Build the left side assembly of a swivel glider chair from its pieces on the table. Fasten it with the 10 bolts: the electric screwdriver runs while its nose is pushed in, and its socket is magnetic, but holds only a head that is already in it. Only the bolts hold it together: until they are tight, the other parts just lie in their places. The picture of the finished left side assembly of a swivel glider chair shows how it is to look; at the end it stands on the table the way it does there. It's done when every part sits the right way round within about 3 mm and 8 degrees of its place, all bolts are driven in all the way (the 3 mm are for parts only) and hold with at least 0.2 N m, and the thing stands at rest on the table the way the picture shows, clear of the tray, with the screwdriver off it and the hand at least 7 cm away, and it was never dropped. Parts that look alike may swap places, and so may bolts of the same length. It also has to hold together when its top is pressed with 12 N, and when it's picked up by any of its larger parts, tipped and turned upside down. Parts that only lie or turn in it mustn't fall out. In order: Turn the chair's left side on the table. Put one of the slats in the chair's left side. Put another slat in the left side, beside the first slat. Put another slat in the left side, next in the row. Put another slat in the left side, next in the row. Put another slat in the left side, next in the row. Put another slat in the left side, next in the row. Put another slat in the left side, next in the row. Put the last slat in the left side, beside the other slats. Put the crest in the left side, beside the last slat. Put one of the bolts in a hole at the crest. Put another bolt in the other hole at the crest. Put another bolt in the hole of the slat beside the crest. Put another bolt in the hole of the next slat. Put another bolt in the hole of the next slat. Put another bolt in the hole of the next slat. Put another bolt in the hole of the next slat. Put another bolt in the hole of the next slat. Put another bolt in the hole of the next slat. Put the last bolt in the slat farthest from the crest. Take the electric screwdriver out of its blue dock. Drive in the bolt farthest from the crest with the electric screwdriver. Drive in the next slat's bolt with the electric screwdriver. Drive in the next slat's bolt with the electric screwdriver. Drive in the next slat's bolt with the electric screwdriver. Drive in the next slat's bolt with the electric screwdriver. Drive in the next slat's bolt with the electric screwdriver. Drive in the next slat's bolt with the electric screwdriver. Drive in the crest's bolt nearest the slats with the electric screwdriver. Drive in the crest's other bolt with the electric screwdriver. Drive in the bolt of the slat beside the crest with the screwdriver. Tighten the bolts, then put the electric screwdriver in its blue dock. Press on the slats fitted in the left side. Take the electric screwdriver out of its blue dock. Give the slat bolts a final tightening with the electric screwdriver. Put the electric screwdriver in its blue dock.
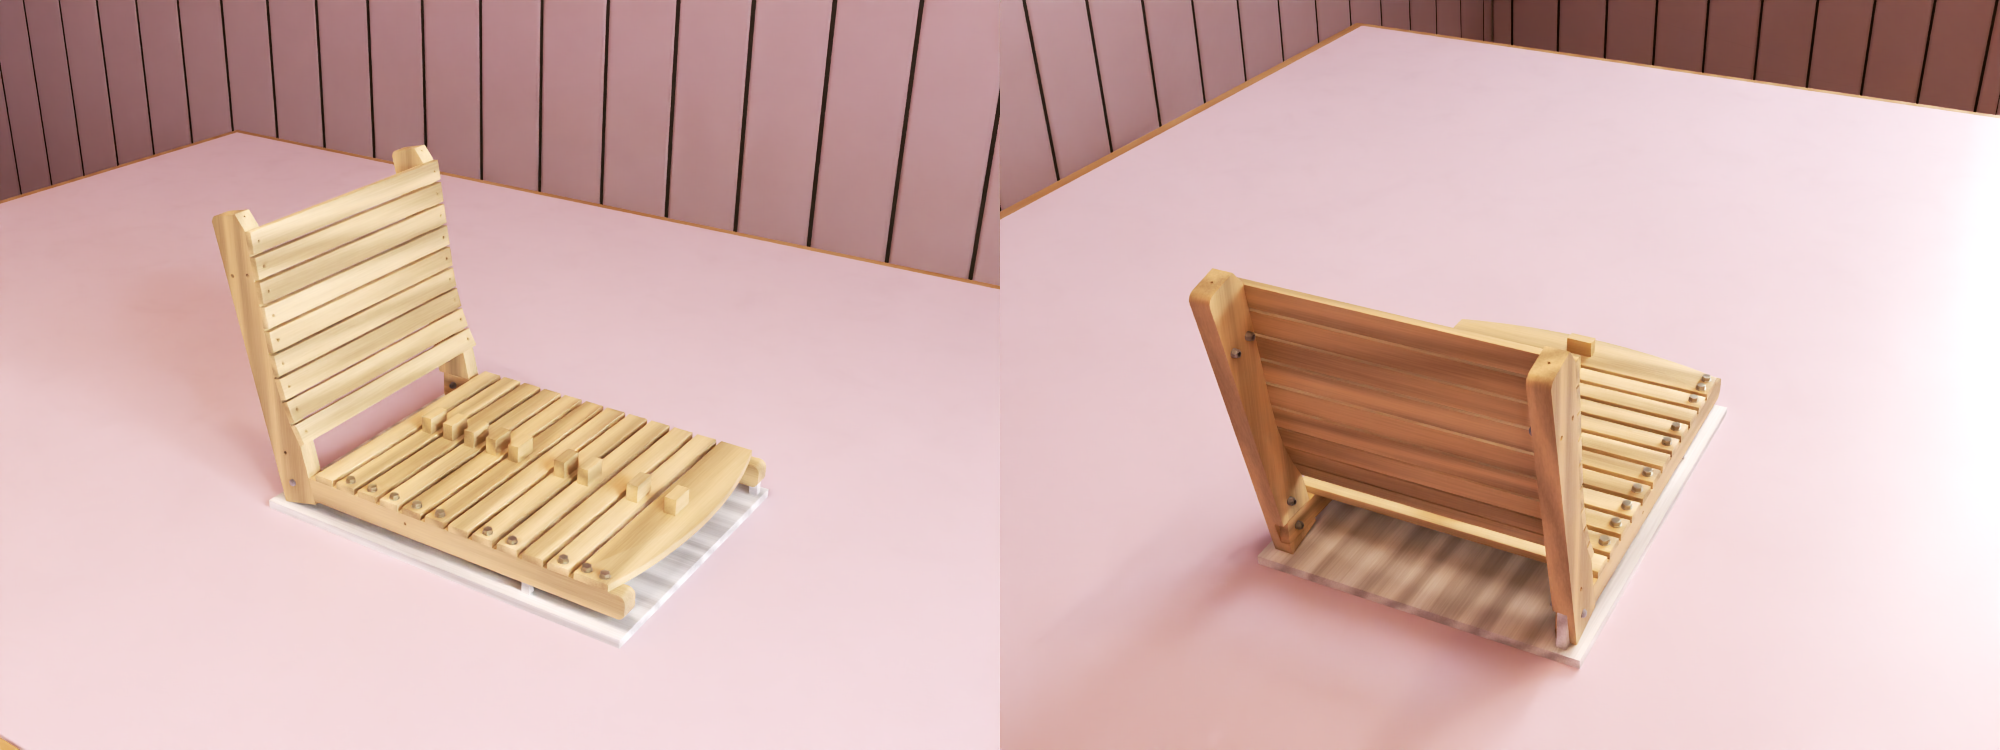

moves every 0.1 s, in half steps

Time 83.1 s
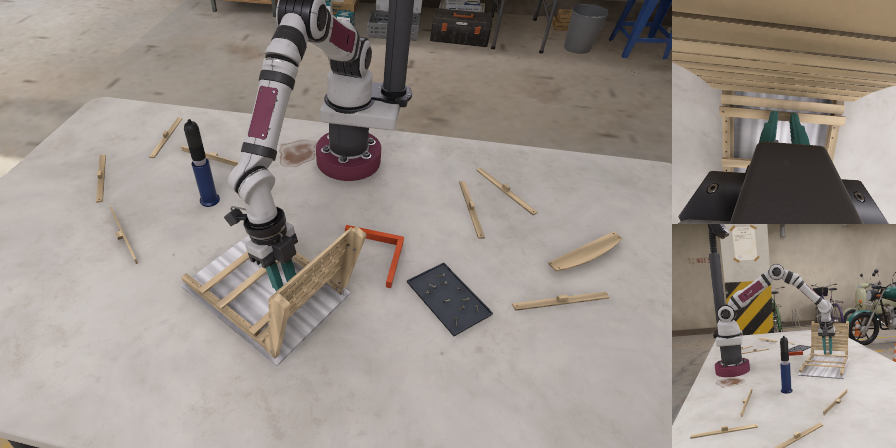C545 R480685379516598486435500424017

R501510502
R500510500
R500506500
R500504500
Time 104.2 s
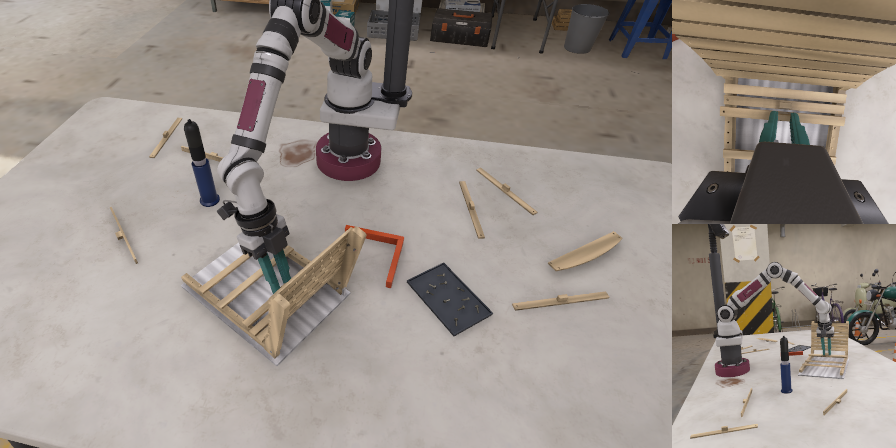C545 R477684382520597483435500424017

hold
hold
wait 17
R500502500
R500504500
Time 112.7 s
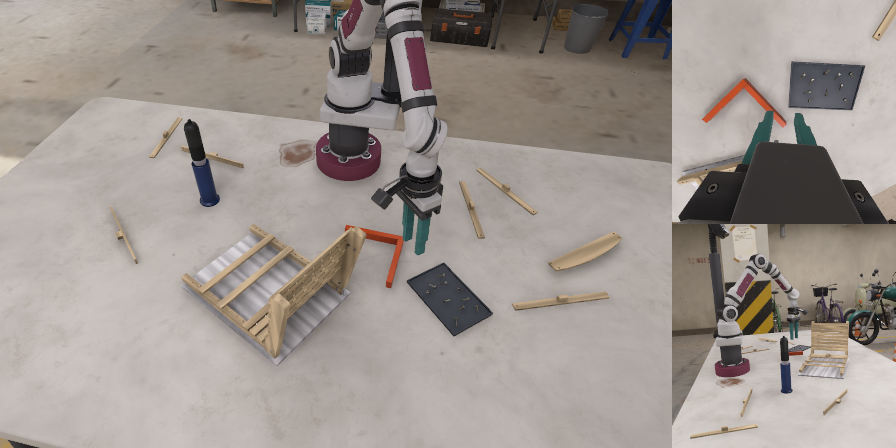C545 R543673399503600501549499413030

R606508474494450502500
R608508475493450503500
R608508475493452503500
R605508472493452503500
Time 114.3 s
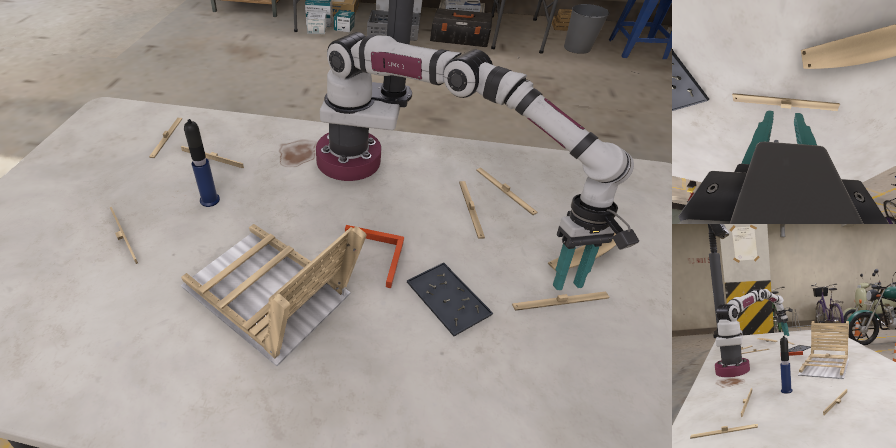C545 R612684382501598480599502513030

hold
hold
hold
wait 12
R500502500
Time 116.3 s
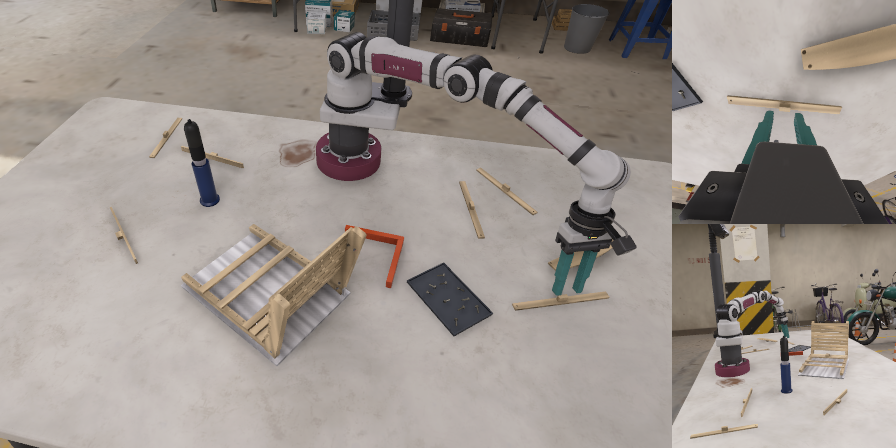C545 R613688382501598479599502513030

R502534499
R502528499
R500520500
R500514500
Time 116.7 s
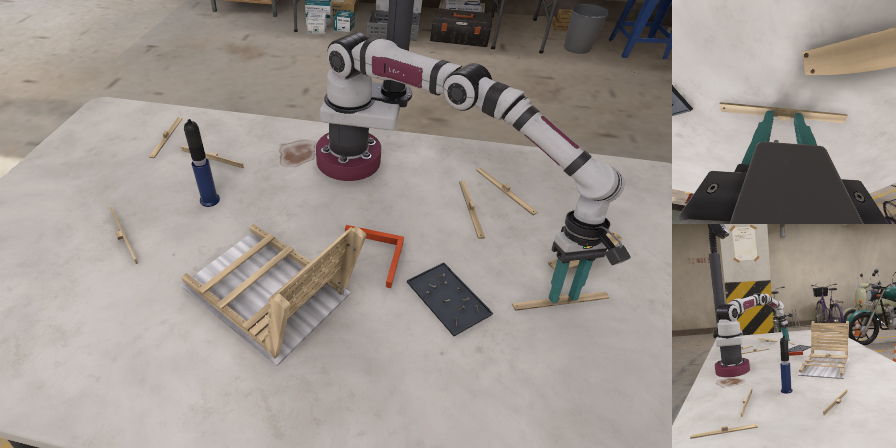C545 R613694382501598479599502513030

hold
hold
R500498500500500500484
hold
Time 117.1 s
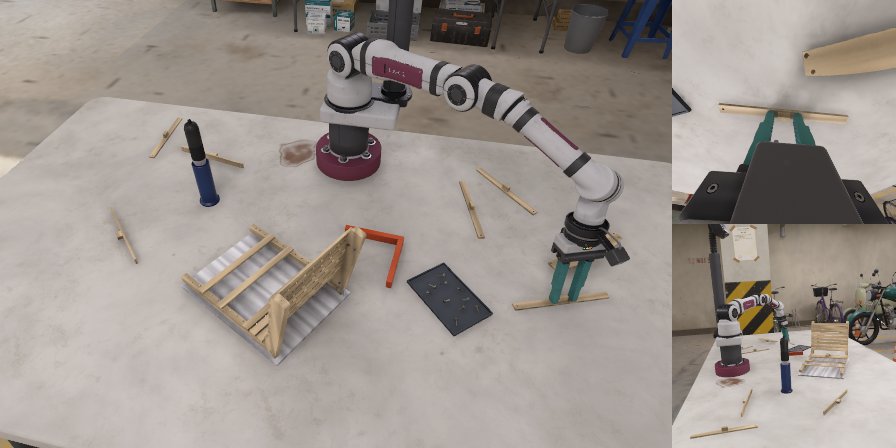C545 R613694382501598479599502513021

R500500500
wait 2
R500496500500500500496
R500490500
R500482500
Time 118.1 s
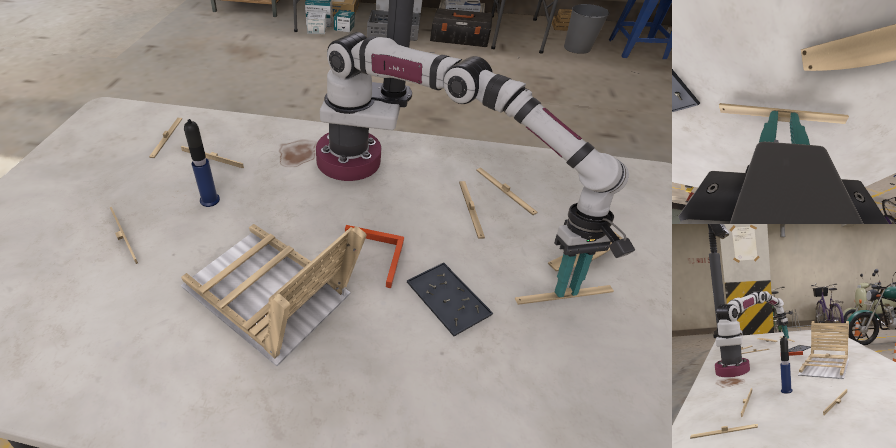C545 R613688382501598479599501513017

hold
hold
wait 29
R494490500500506500500
R482476498500512500500
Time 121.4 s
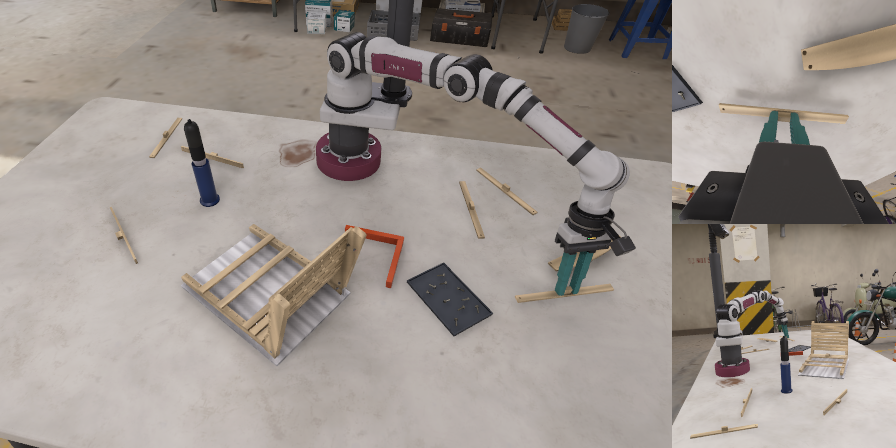C545 R612687382501598479599502512017

R457456499498524501500
R434442502498536501500
R418438504499546503500
R409440503501550504500
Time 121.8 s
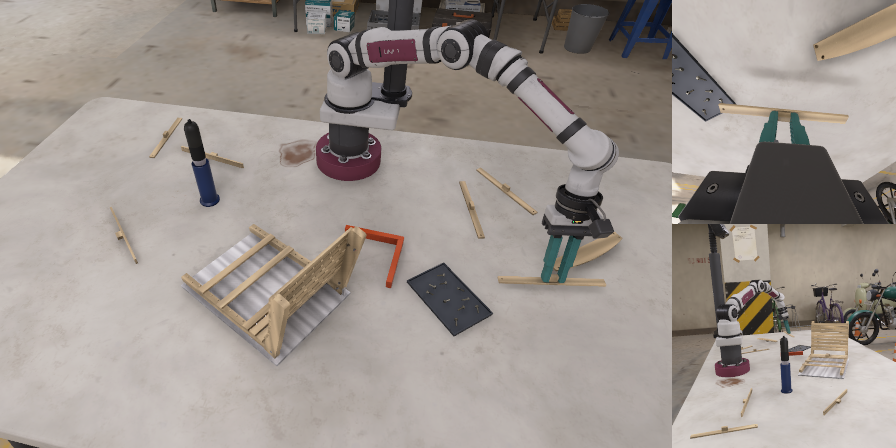C545 R601677382497597478599501489017

R405444502500550506500
R400446502500550504500
R398450507497548503500
R397450512497548503500
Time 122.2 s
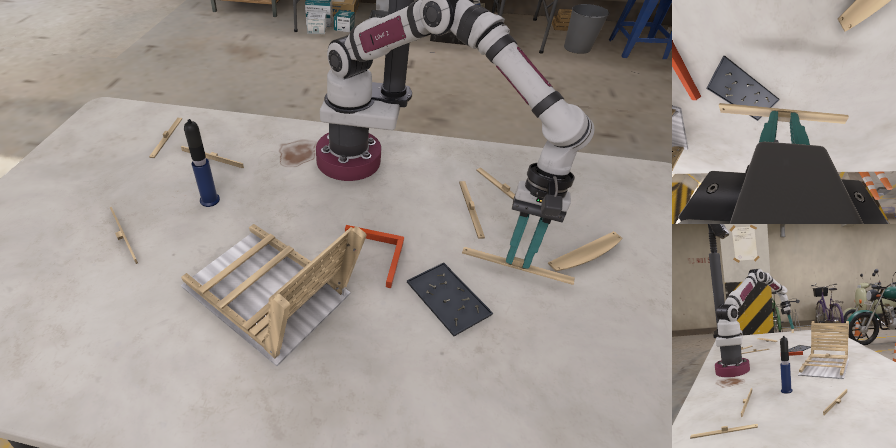C545 R581666383489597479590501456017

R398450514497548503500
R396450514496548501500
R397448512494546500500
R397446512494546502500
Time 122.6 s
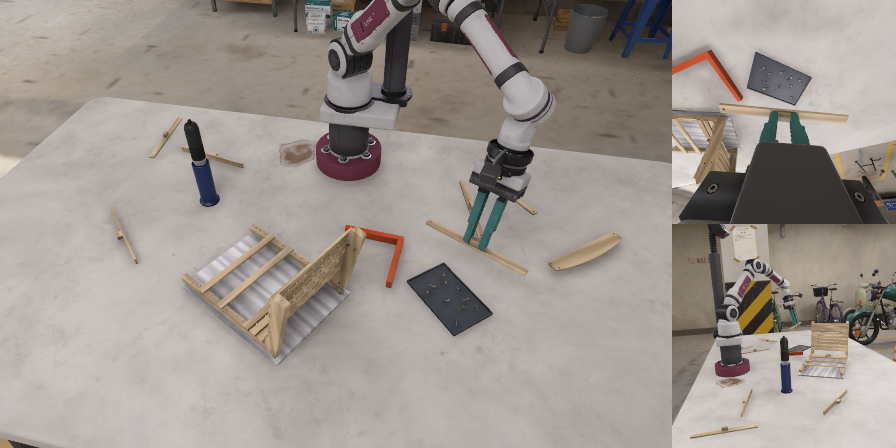C545 R561655386483596479571498430017

R399444511494546502500
R399444511493546503500
R397448510493548503500
R392452509493548503500
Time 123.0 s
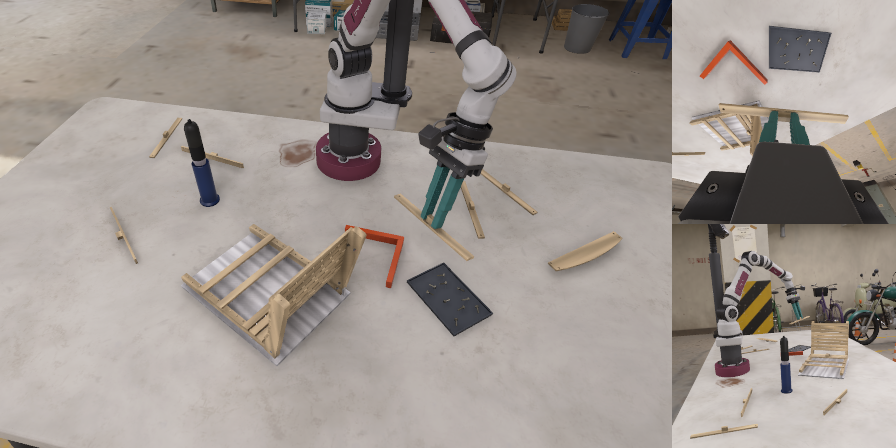C545 R540644388476595481545493411017

R390458510490550502500
R389464513490550502500
R389476513491552504500
R388488509493554503500
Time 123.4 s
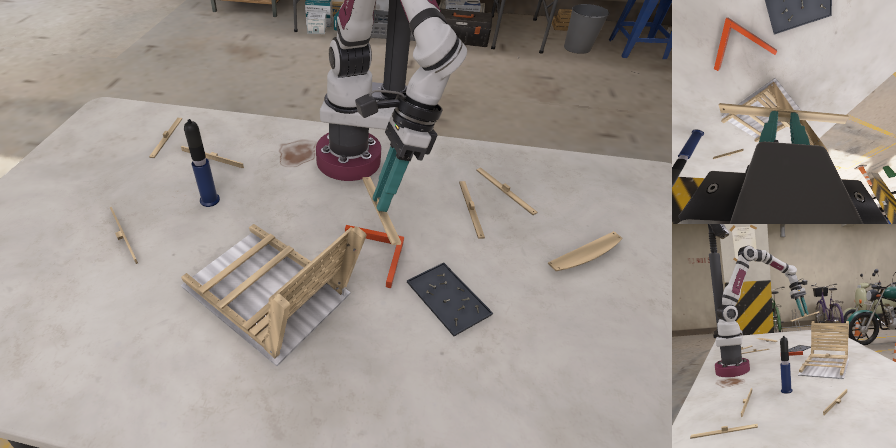C545 R518637390470594483512487402017

R388506504493554503500
R389522502494552500500
R396542497497550499500
R405558494500546496500
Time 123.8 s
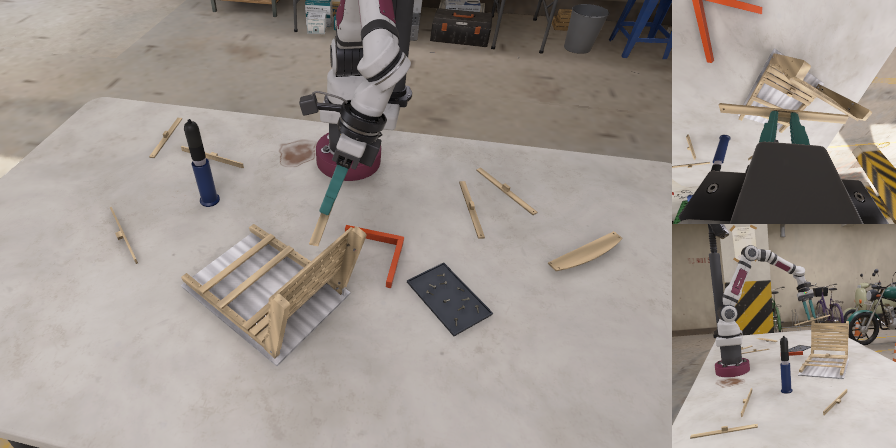C545 R496641391467594492476483404017

R418572489502542493500
R432584484505536490500
R440592482506532489500
R446596482508528486500
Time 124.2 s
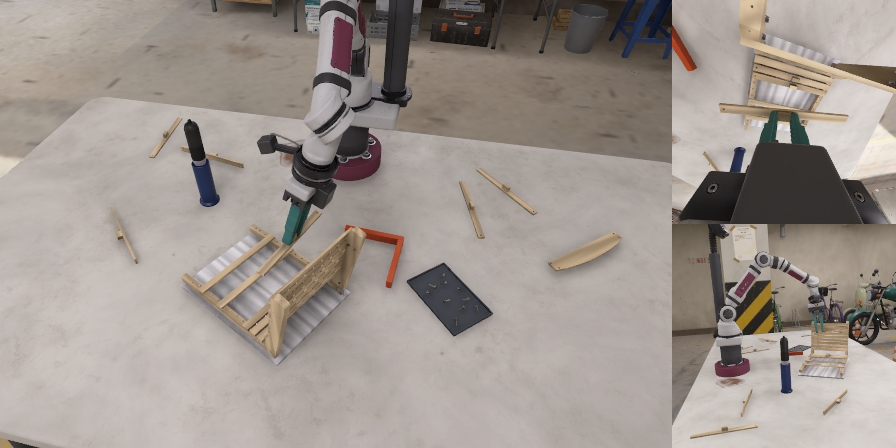C545 R481657389473596504450490414017

R453598484508526486500
R460600485508522486500
R472592489505518490500
R482576492503512492500
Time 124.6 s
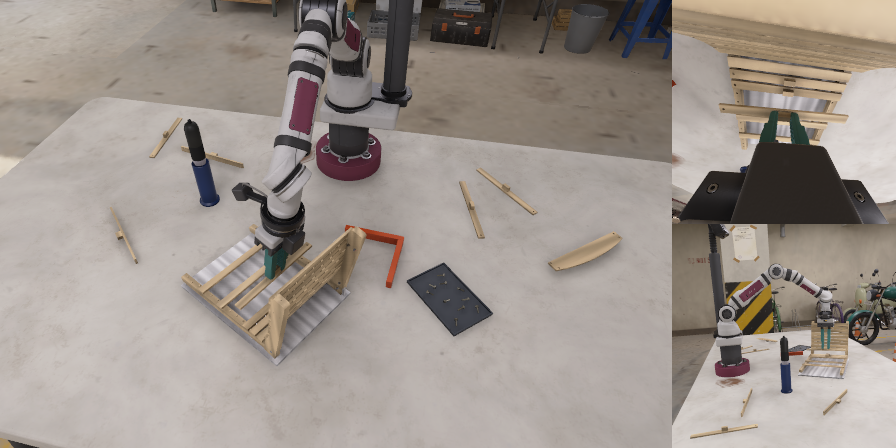C545 R474677386484598513437500423017

R492552495
R497532497
hold
R500506500
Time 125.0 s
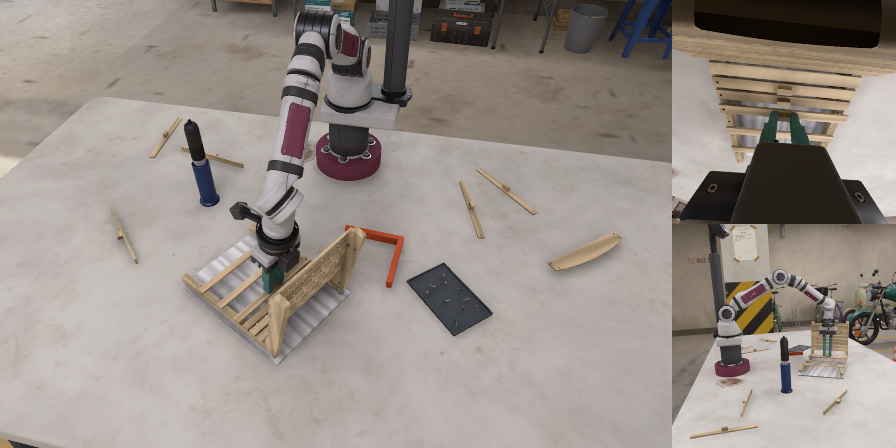C545 R472685386485598514435501424017

hold
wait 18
R503498501
R504498500
R506500500
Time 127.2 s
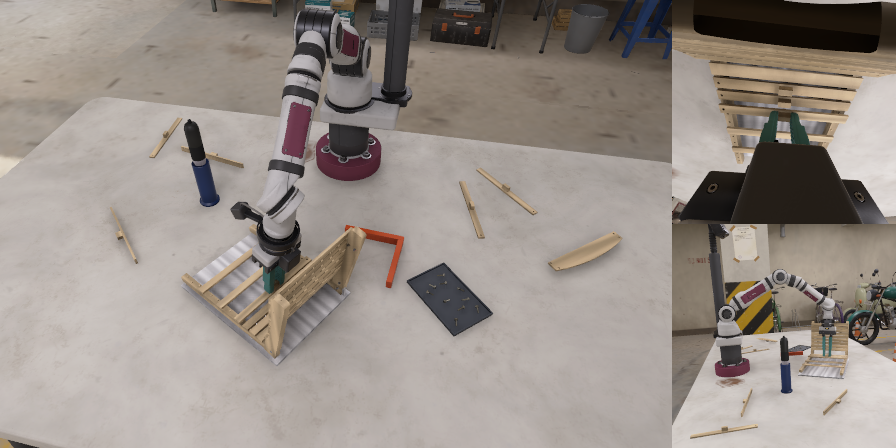C545 R473684386485598514435501424017

R504500500
hold
hold
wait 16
R502502499
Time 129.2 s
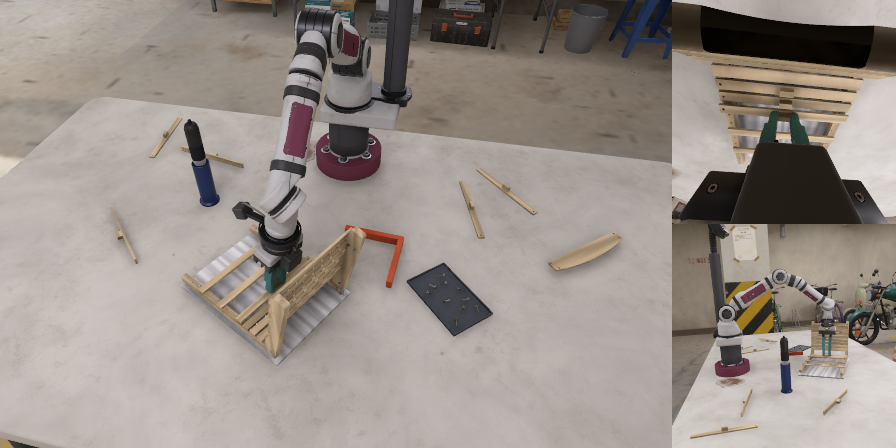C545 R473684386485598514435501424017

R502506499
R503508501
R501508502
R500506500
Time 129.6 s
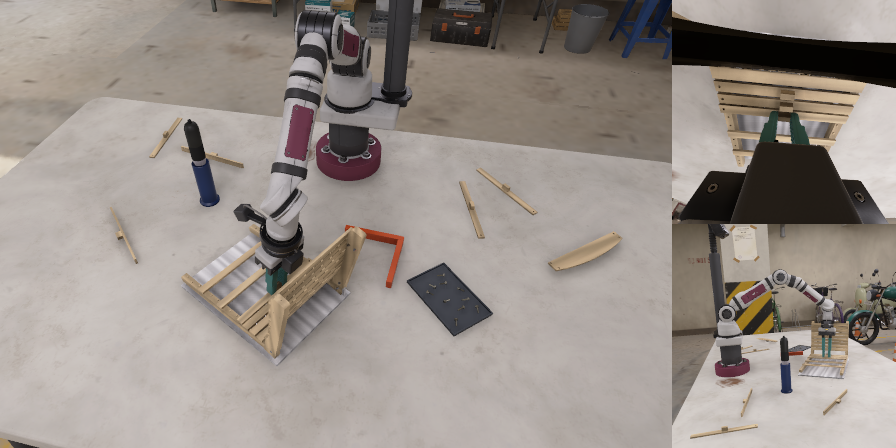C545 R474686386485598514435501424017

hold
hold
R500504500500502500514
R500504500500502500509
hold
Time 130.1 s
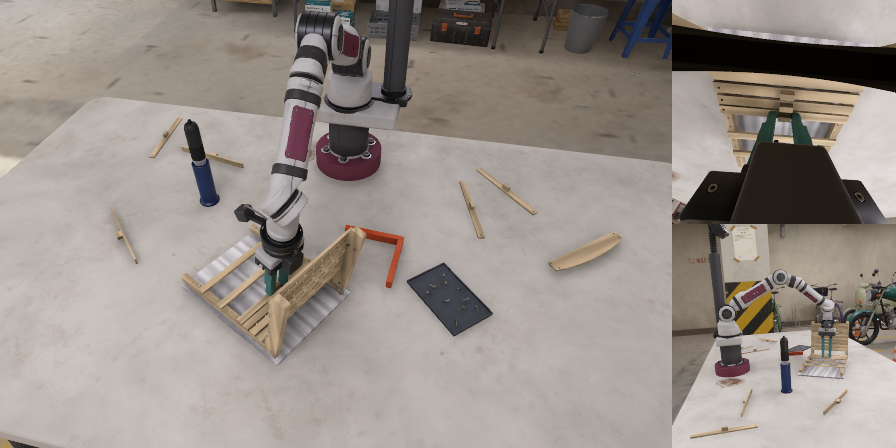C545 R474686386485598514434501425028

hold
hold
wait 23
R500500500502500499488
hold
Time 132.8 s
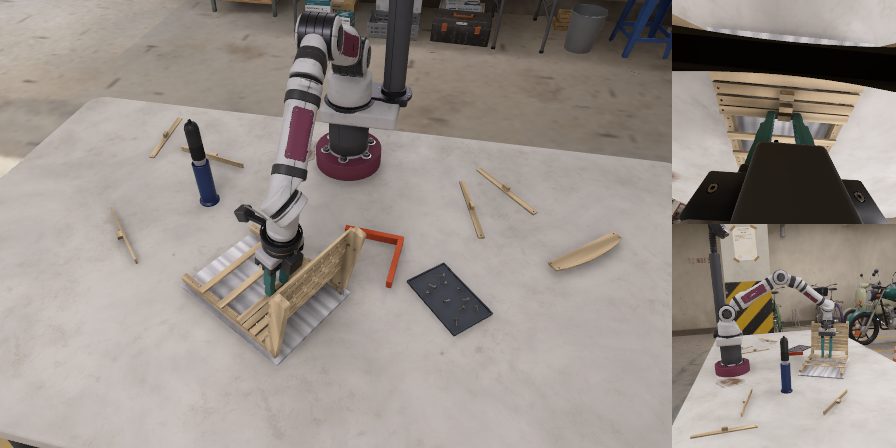C545 R474686386485598515434501425026

hold
hold
hold
R500496500499500498496
R500494500
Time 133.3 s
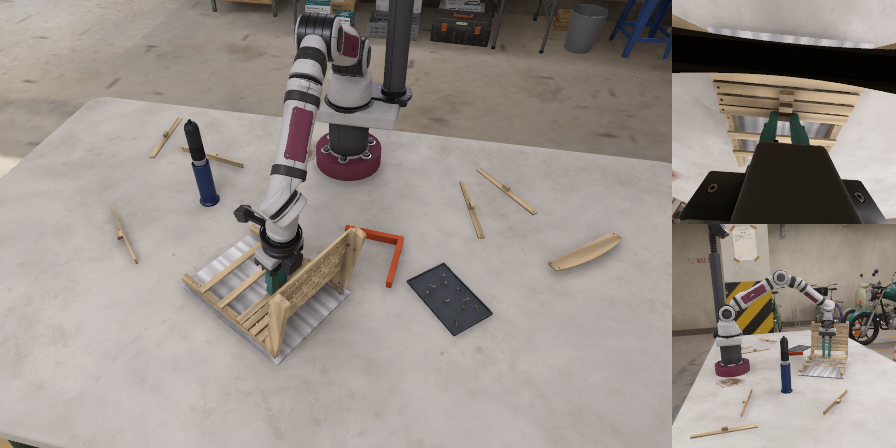C545 R474686386486598515434502425017

R498492501
R498492501
hold
hold
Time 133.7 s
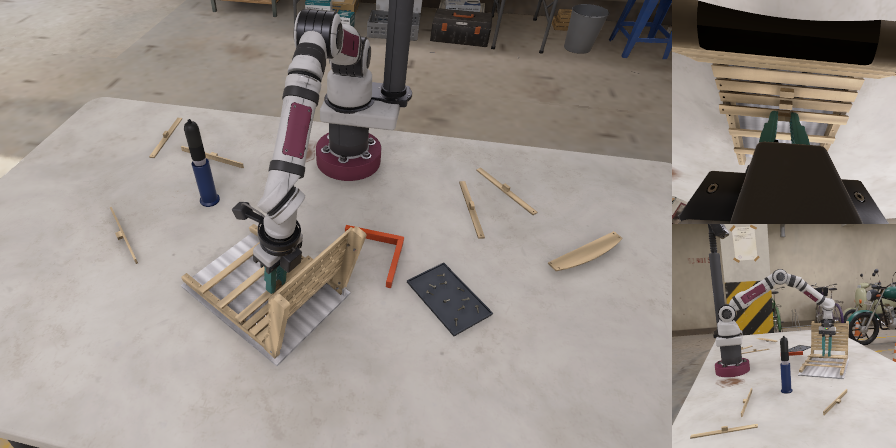C545 R474685386486598515434502425017

hold
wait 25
R500502500
R500504500500498500500
R500508500
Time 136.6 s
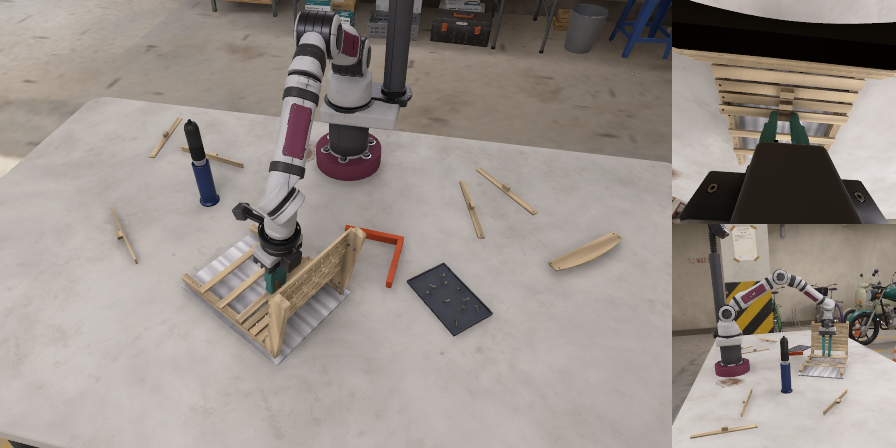C545 R474685386486598515435502424017

R502510499
hold
R500504500
hold
R500504500500500500514
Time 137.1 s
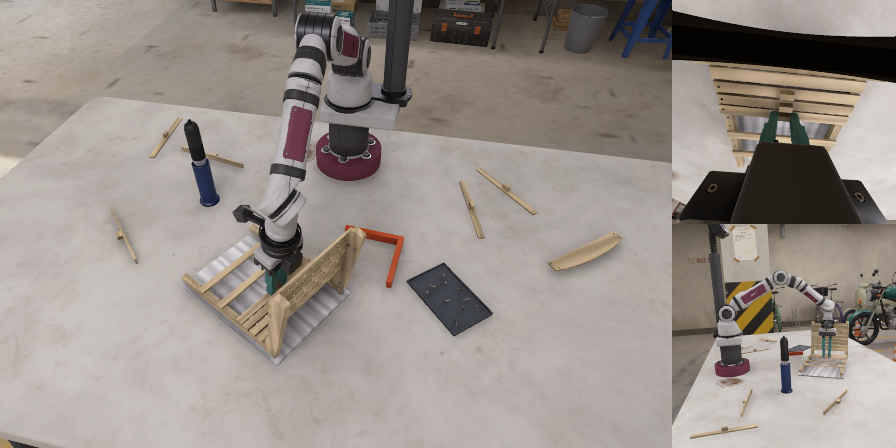C545 R474686386486598514435502424017

R500504500500500500509
hold
hold
hold
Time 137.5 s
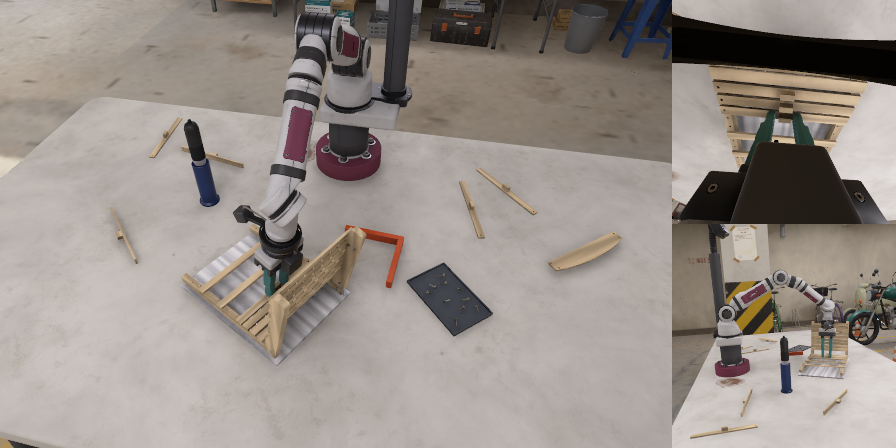C545 R474687386486598514435502424026

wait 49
R500494500
R501486502
R511472511499496498500
R524462523496492495500
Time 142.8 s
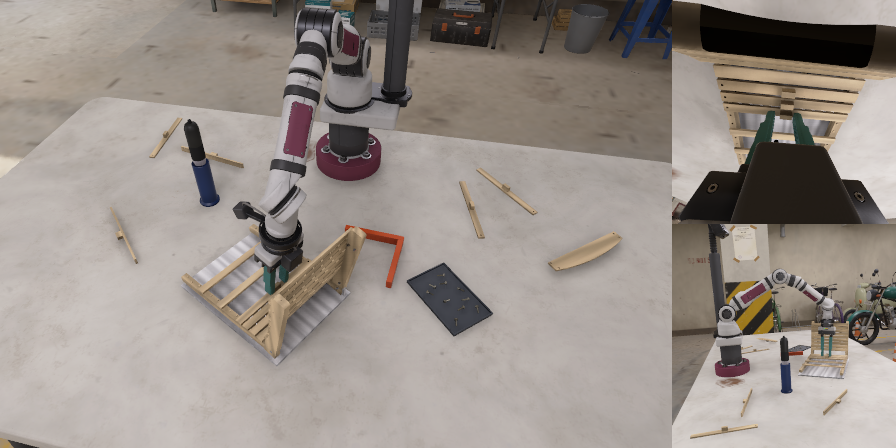C545 R474684387486598514435502424026

R545462538495488493500
R563470553495486491504
R578480562496484489500
R585488564498482490500
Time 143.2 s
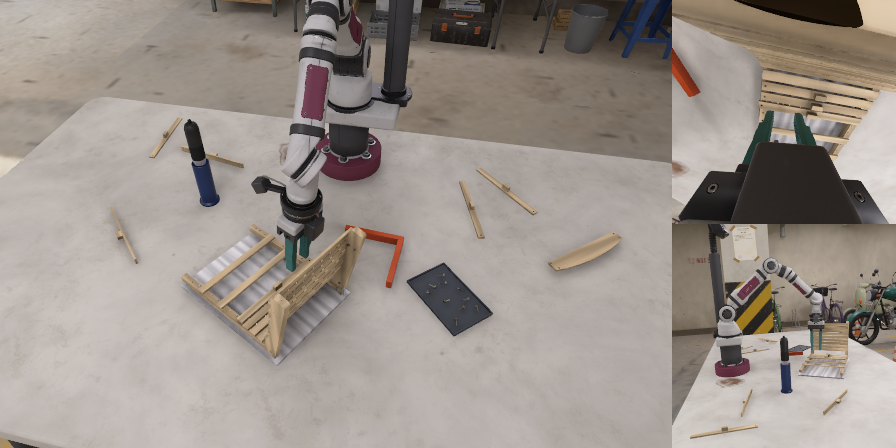C545 R486677396490599508443501418030

R588494562499482492500
R592496561502484493500
R594498560502484495500
R597500557503482497500
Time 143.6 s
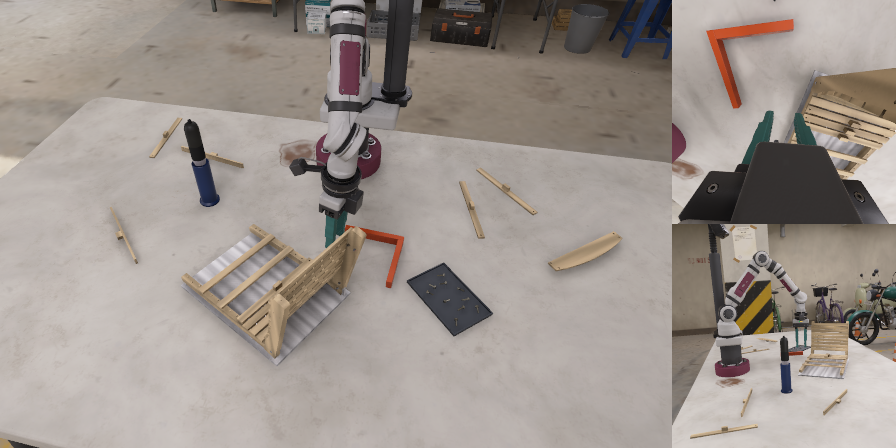C545 R504676408493600506454502411030

R598502554503482497500
R597502553503482497500
R597504553502484495500
R599506552502484495500
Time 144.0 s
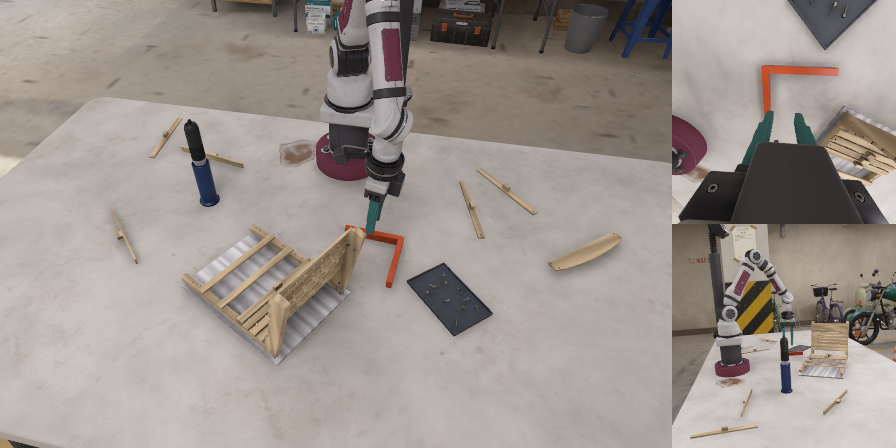C545 R524677419493600506465503406030

R601506551502484495500
R601504551502482495500
R597504551502482495500
R596504553502482495500
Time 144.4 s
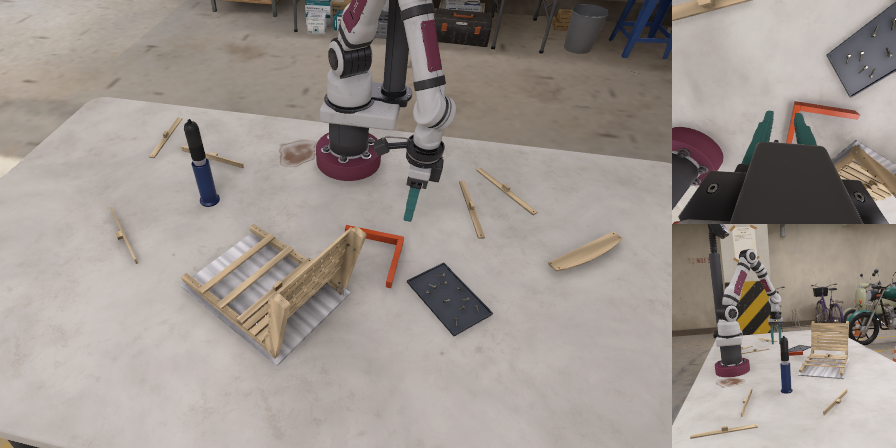C545 R544678429493600505477503403030

R596502555500482494500
R596502555500482494500
R597504553500484494500
R597508553500482494500
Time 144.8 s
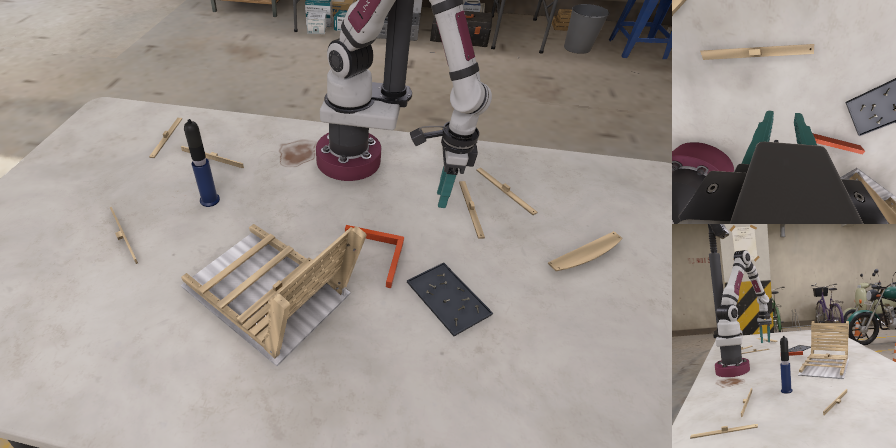C545 R563678439495600503489502401030

R594514550499482492500
R586522546499484492500
R567524536500488494500
R544522526499492496500
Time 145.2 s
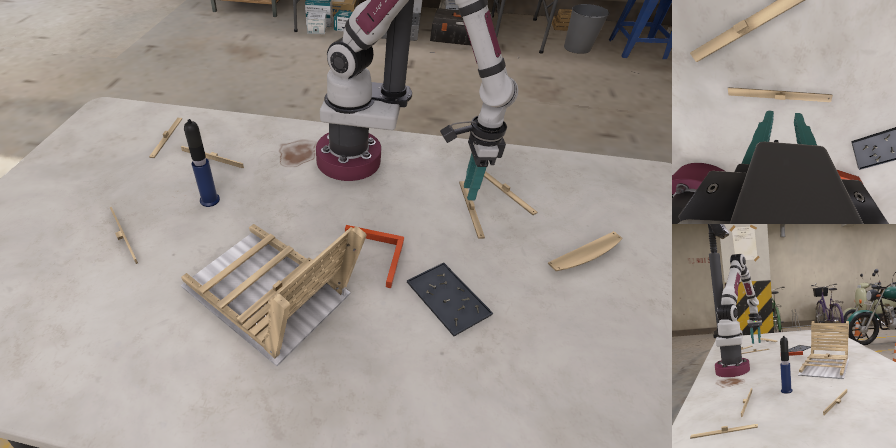C545 R580682448497600501501501400030

R525514514
R511506506501498497500
hold
hold
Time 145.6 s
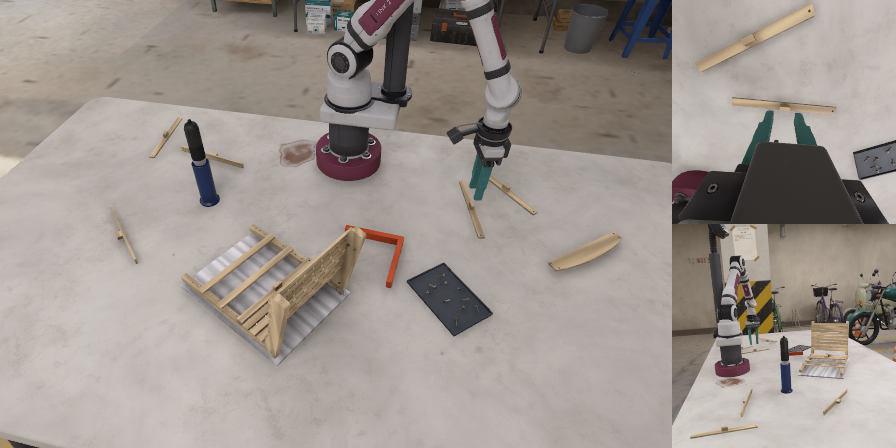C545 R583684450498600501503501400030

hold
hold
hold
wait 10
R500502500
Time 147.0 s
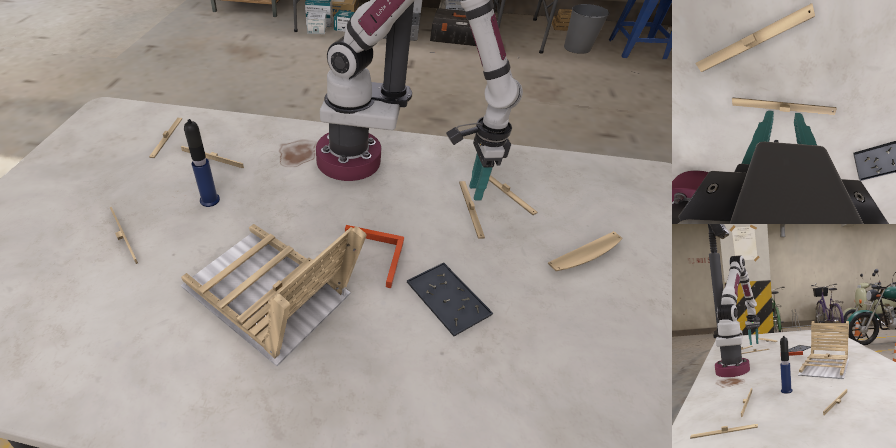C545 R583684450499600501503501400030

R500510500
R499520498
R501530497
R501536497
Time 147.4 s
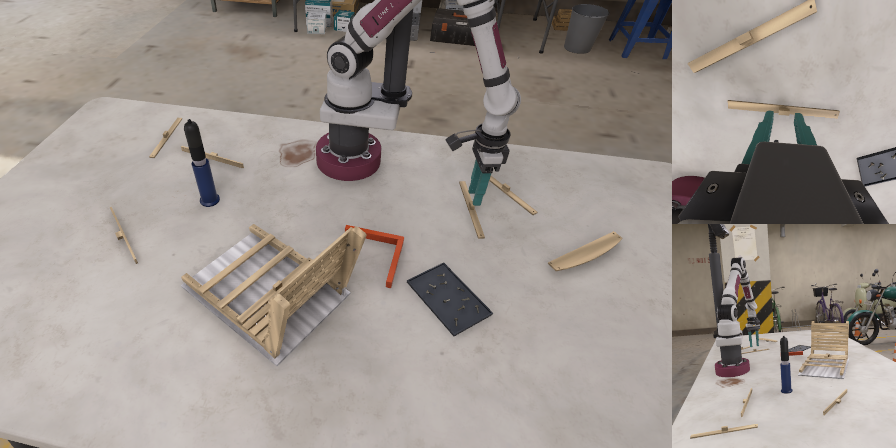C545 R583689450498600501503501400030

R499536498
R499530498
R500520500
R500512500
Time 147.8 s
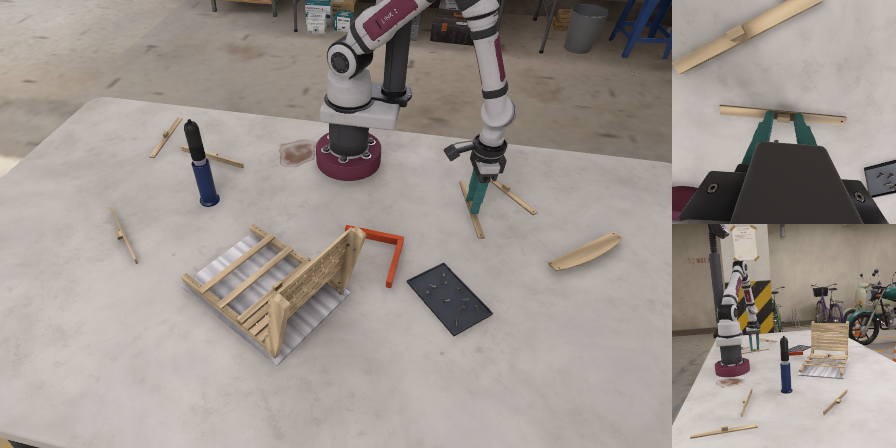C545 R583694450499600501503501400030

hold
hold
R500500500500502500484
hold
hold
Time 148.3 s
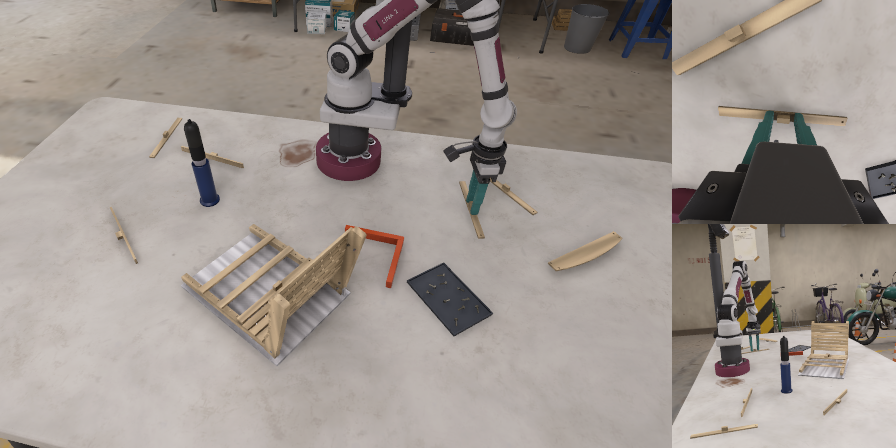C545 R583694449499600501502501400028

hold
hold
R500496500
R501490502500500500496
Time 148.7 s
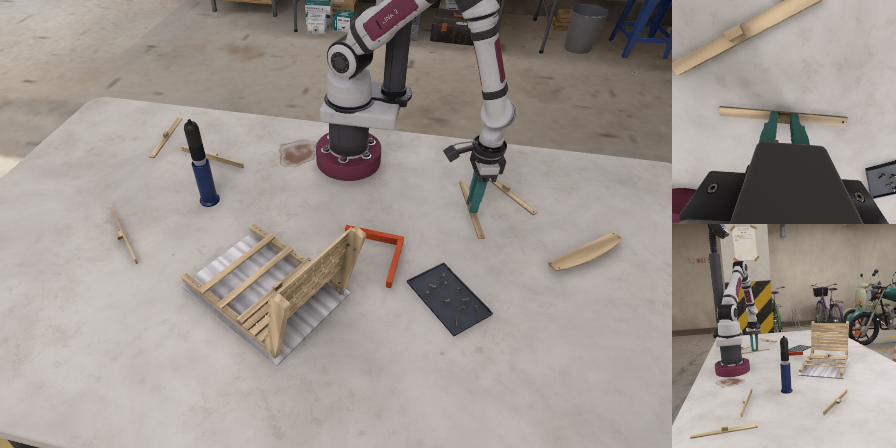C545 R583694449499600501502501400017

R499482503
R498474501
R498474501
R500480500500500500500
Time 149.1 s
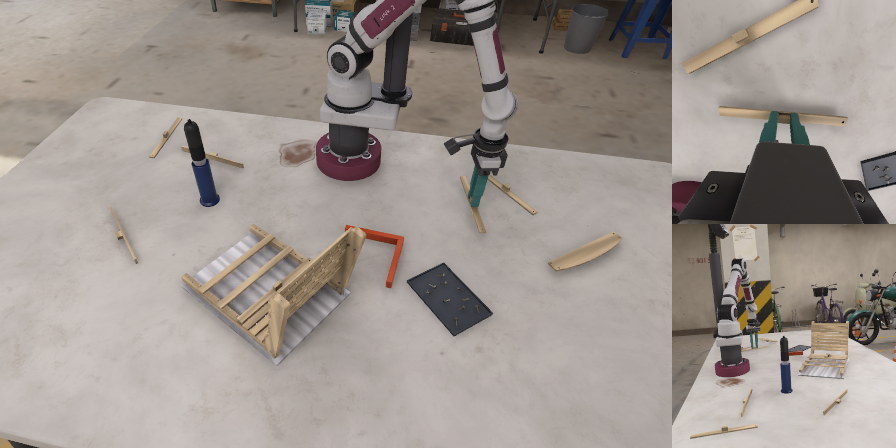C545 R583690450499600501502501400017

R503490501
hold
R500498500
hold
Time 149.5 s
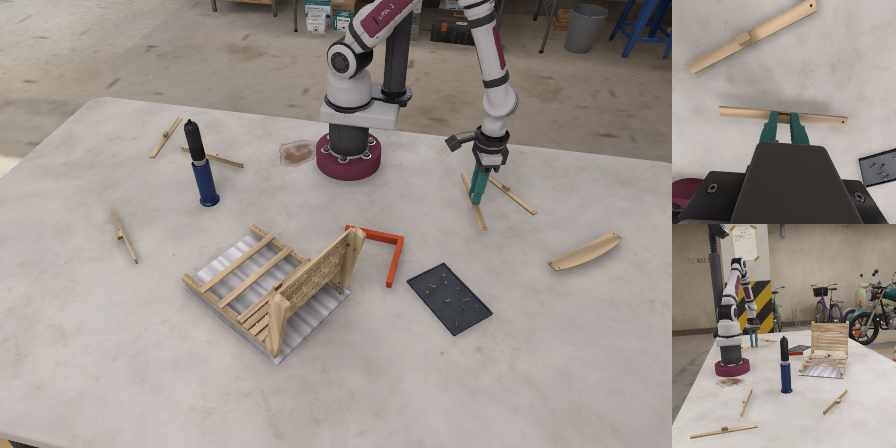C545 R583688450499600501502501400017

hold
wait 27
R498498501500502500500
R492492497500510500500
R482486492501522502500
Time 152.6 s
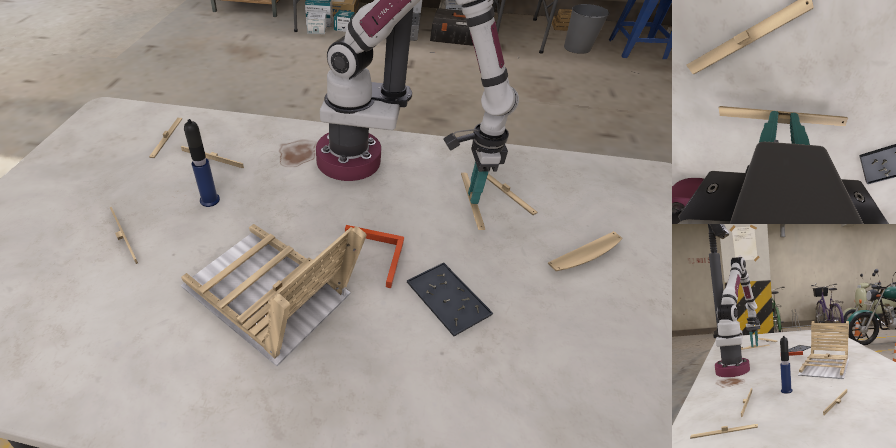C545 R582687449499600501497501400017

R465478486501540502500
R448474481501556504500
R435476480502566506500
R427482479502570506500
